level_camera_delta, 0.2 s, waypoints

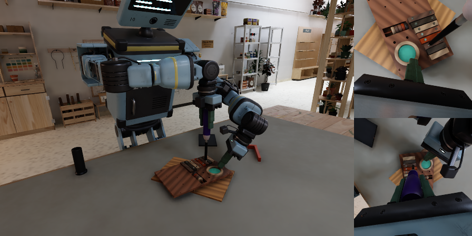R 108 271 735, 2 100 2, 59 0 -80, 34. L 162 429 693, -53 84 6, 12 1 99, 0. Base. Camera 472, -1 31 95, 100 3 0

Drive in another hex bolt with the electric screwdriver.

R502502499500500500486 L500509502501499499501 B500500500
